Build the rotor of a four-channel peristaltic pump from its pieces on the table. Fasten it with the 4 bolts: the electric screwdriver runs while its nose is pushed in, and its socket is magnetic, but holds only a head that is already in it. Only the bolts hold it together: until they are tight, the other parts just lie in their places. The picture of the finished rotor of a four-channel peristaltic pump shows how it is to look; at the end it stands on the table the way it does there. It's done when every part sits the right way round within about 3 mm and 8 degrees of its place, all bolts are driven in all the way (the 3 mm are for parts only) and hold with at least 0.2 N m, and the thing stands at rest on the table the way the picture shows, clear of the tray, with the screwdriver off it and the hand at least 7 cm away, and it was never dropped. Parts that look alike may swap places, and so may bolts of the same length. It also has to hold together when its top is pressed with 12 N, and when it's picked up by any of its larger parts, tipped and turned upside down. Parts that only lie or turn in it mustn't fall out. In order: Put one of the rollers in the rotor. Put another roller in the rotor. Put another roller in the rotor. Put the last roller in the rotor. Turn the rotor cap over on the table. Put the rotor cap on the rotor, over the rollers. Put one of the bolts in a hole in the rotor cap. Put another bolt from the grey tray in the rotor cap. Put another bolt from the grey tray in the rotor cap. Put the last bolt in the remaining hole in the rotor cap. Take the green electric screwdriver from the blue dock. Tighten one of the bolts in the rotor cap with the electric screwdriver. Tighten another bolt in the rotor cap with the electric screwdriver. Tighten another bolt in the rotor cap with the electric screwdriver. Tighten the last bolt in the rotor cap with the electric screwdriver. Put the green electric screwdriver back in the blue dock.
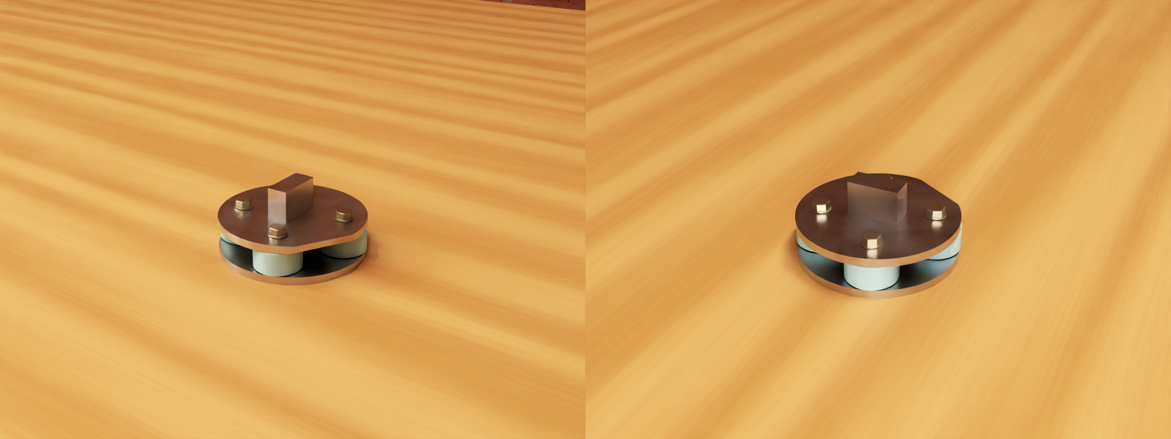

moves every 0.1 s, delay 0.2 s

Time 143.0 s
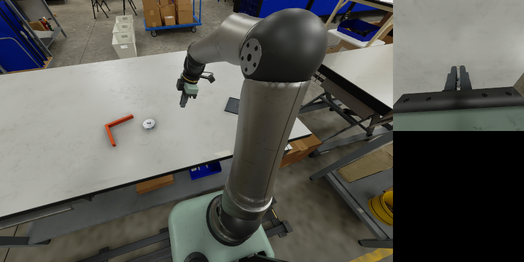C553 R483615376471595493529502404006e529522302

R454502486503501491500
R455505486503501491500
R456509487503502490500
R460513489503502490500
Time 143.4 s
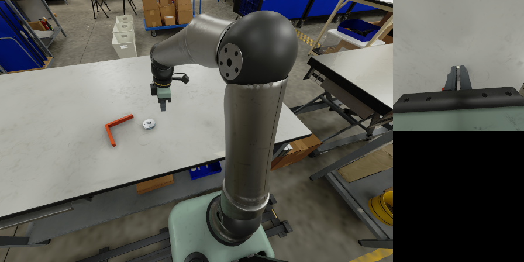C553 R462615369484599497527502404006e521523303

R467515492503502491500
R475516494502502492500
R483515496502501493500
R490512497502501495500
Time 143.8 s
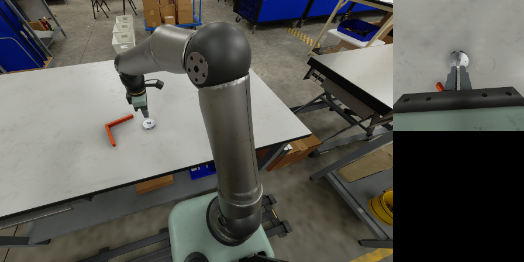C553 R445620365499600502524502403006e509527309

R496506498
R499501500500500499500
hold
hold
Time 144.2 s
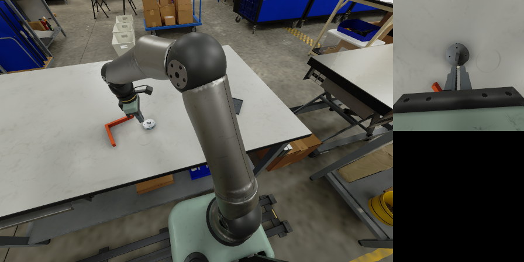C553 R440625363507600504523502403006e502531311

hold
hold
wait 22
R500502500
R500504500
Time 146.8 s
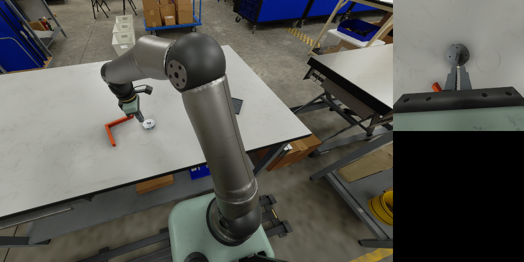C553 R440625363507600504523502403006e502531311

R500505500
R500505499
R500505500
R500505500
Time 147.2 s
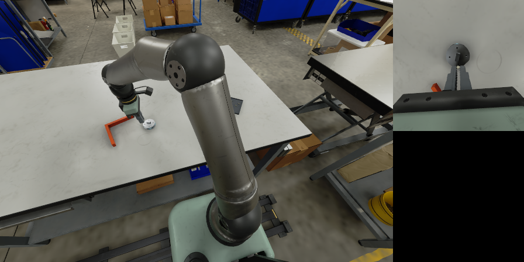C553 R440627363507600504523502403006e501531311

R500505500
R500505500
R500505500
R500505500
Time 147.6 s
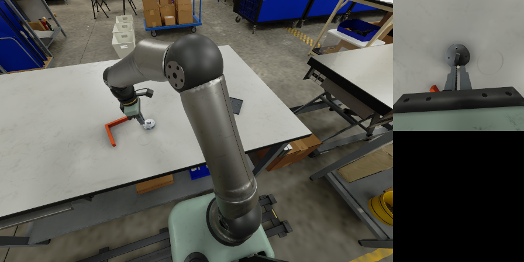C553 R440629363507600504523502403006e501532312

R501503500
R501502500
R501501500
R501501501
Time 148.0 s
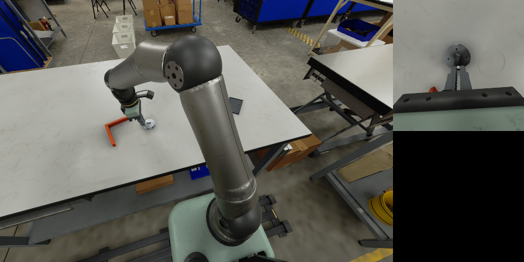C553 R440631363507600504523502403006e501532312

hold
R501500500
R501500500
hold
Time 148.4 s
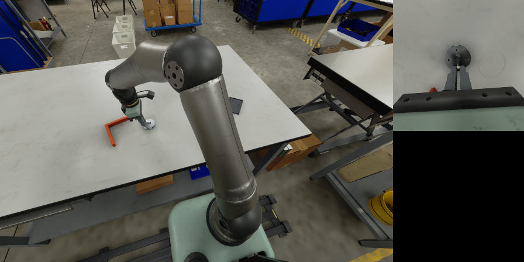C553 R440631363507600504523502403006e501532313

hold
R501500500
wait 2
R500500500501500495500
R499500500503500488500
R498501500504500485500
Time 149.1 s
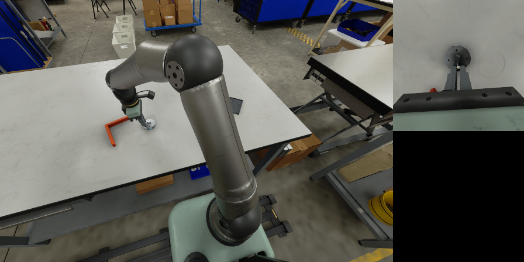C553 R441631363507600504523502403006e501532312

R499502500504500485500e479513505
R500502500503500487500
R499501500502500491500
R500501499501500495500
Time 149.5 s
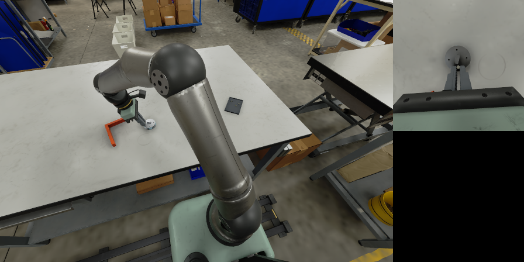C553 R441631363527596509524502403006e493536314

R500501499
hold
hold
hold
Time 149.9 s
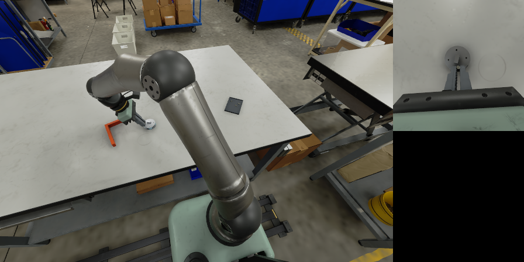C553 R441631363535593510524502403006e489539314

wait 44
R500500500500500500514
R500500500500500500505
hold
hold
hold
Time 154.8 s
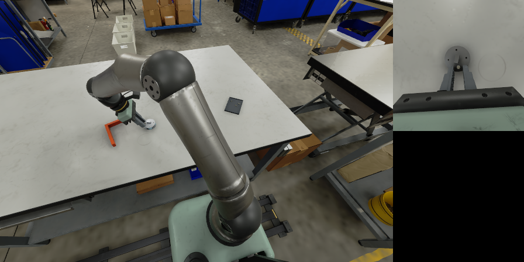C553 R441631363535593510524502403011e489539314

R499498500
R498495500
R496492499
R495489498
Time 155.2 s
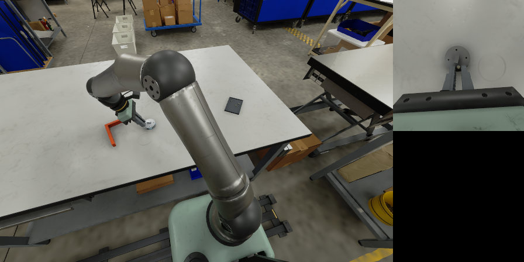C553 R440631363535593510524502403011e489539314

R499487500500498501500
R505485502500496502511
R513483504499492504500
R520483505498488506500
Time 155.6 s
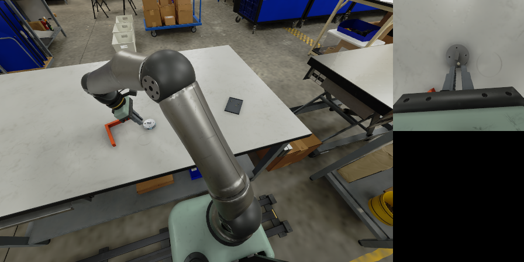C553 R439627363534593511525502403011e490538313

R529483508496484508500
R536485509495481509500
R542489511494478510500
R545494512493476510500
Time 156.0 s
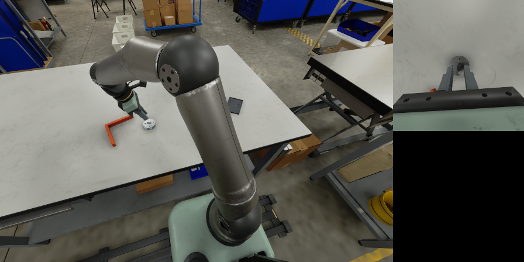C553 R448619365524596513541502409022e501530308

R546496512492476510500
R546497511491476509500
R547499512490476508500
R547500513489476507500
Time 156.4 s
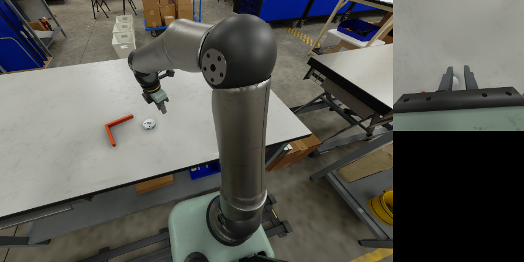C553 R466616371505599509570502429022e518523302

R547501514489475506500
R546502514489475505500e521508523
R545501514488476503500
R546500515487476502500
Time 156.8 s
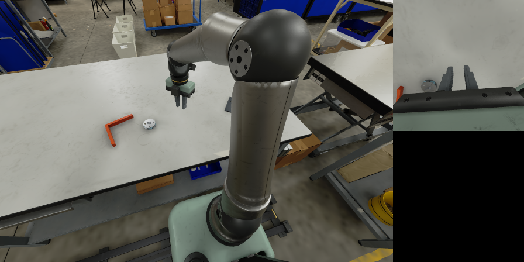C553 R486616376494600493591502458022e527523304

R546500514487475501500
R548500514487475500500
R547500514488476499500
R547500514488476498500
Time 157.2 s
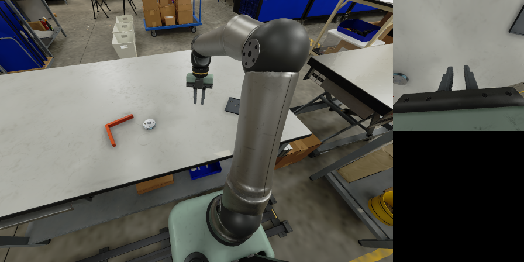C553 R506617382497596472600501494022e535529317

R547501514488476496500
R547503514488476495500
R546507513488476494500
R543511513489475493500
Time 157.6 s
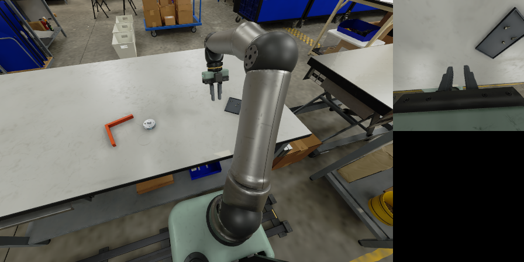C553 R527617388513589457595501531022e540537328

R537514512490476492500
R531516510491477492500e502513512
R524517508493479492500
R517517506495482493500
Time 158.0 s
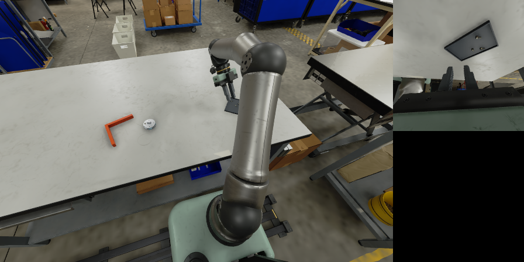C553 R546621393538579451578501562022e542545337

R509512504496485494500
R504508502497489495500
R500504501499494497500
hold
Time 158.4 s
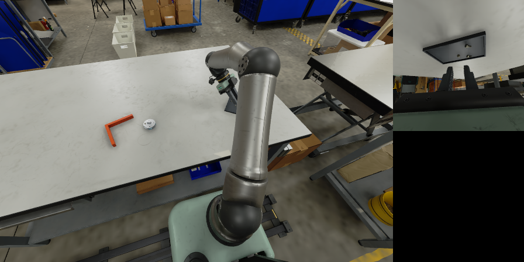C553 R555628395558569458558501581022e541548340

hold
hold
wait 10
R500500500500499500489
R501502500
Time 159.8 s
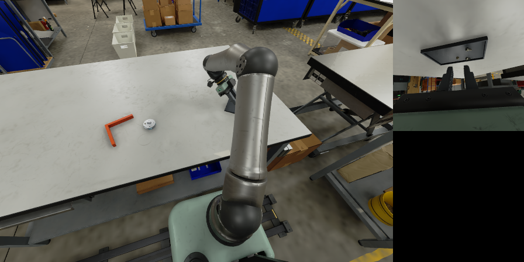C553 R555629395562567460554500584022e540548340

R501506499
R501509499
R500509499
R500508500
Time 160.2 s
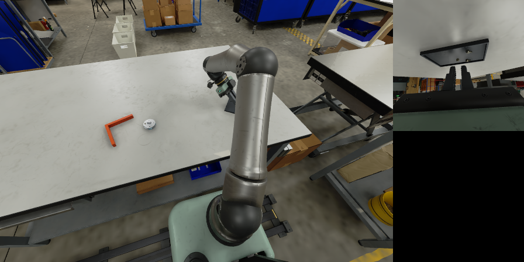C553 R555631395563567461553500585011e540549340

R500507500
R500505500
hold
R500501501
